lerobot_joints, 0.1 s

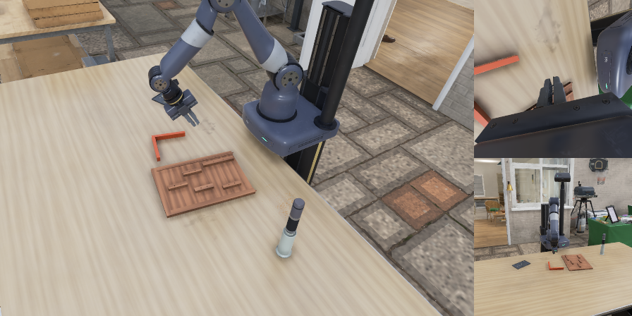R joints 18 47 92 0 73 81, 372 -102 862, -50 16 -85, -85 11 52, 6. Torso joints 500. Base. Camera 844 817 1641, -44 -59 -68, -84 54 8
{"j1.pos": 18.1, "j2.pos": 46.9, "j3.pos": 91.9, "j4.pos": -0.2, "j5.pos": 72.7, "j6.pos": 81.1, "grip.pos": 5, "t1.pos": 500.0, "forward.pos": 0.0, "left.pos": 0.0, "turn_left.pos": 0.0}

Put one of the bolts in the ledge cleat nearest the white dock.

{"j1.pos": 13.4, "j2.pos": 46.7, "j3.pos": 93.4, "j4.pos": 6.4, "j5.pos": 71.9, "j6.pos": 67.1, "grip.pos": 0, "t1.pos": 500.0, "forward.pos": 0.1, "left.pos": -0.1, "turn_left.pos": 0.0}
